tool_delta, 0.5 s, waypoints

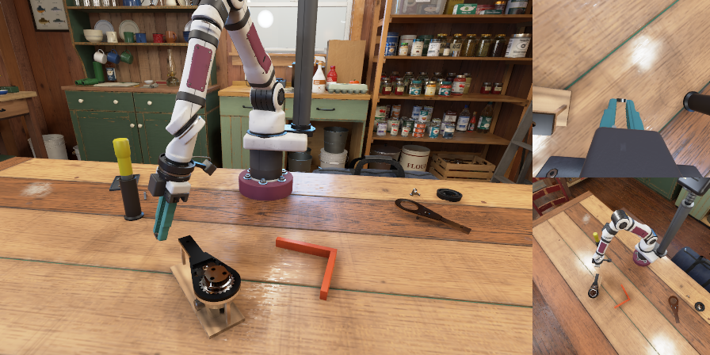R -223 354 551, -31 95 0, -61 -20 77, 15. Camera 395, 0 38 93, 100 -1 0

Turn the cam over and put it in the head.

R504501502500473580495
